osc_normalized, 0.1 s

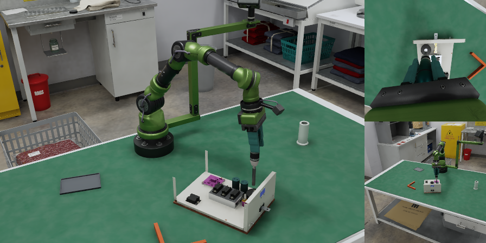R 515 142 227, 14 8 -99, 58 -81 2, 31. Camera 1417 -569 905, -79 40 -46, 47 88 -4

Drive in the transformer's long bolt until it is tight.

[0.012, 0.002, -0.032, 0.000, 0.000, 0.000, 1.00]
